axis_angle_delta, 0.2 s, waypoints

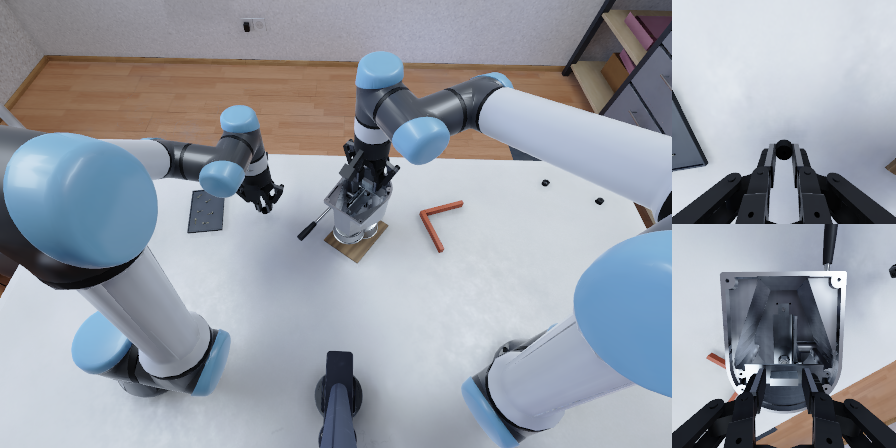R 437 -55 216, 2 -2 -100, 59 80 0, 40. L 462 220 64, -6 -2 -100, -3 -100 2, 18. Camera -91 2 850, 53 2 -85, 3 -100 0

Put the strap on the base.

right position: 0.0 0.0 1.4; rotation: 0.08 -0.20 -0.98 0.3
left position: 0.1 -0.8 2.9; rotation: -0.30 0.86 -0.40 13.9; gripper: 1.2
